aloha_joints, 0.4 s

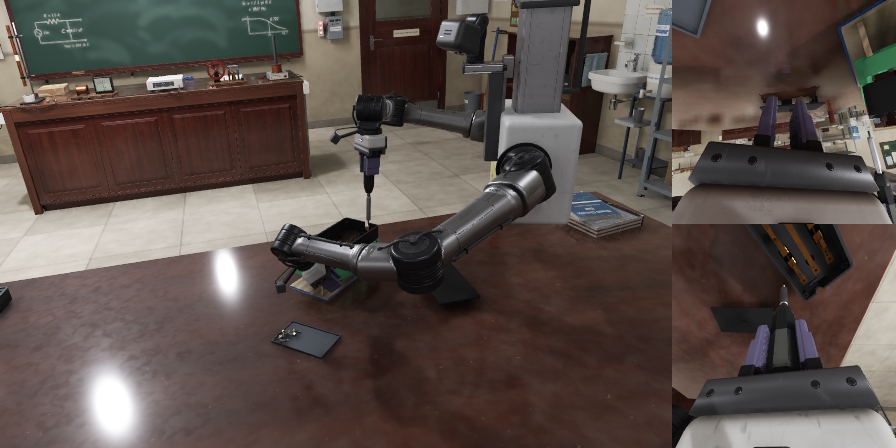R joints 98 12 -77 101 98 -99 57, 442 44 320, 4 7 -100, 55 -83 -4, 29. L joints 69 51 -74 78 112 -104 43, 506 328 111, -49 -36 -80, 30 -92 23, 19. Torso joints 261. Base. Camera 248 1432 779, 19 -89 -41, -98 -19 -6
[1.204, 0.888, -1.291, 1.365, 1.952, -1.807, 0.752, 0.20, 1.710, 0.213, -1.351, 1.758, 1.716, -1.721, 0.989, 0.31, 0.261, 0.000, 0.000, 0.000]

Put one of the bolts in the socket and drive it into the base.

[1.247, 0.861, -1.309, 1.297, 1.717, -1.763, 0.475, 0.19, 1.700, 0.269, -1.368, 1.667, 1.714, -1.774, 0.850, 0.00, 0.261, 0.000, 0.000, 0.000]
